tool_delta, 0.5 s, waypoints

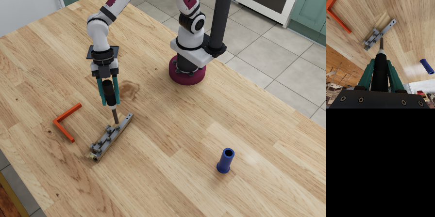R -176 721 570, 6 91 -41, 99 -1 14, 34. Camera 940, 0 80 60, 100 0 0

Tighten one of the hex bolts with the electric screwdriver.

R512496521500500500486
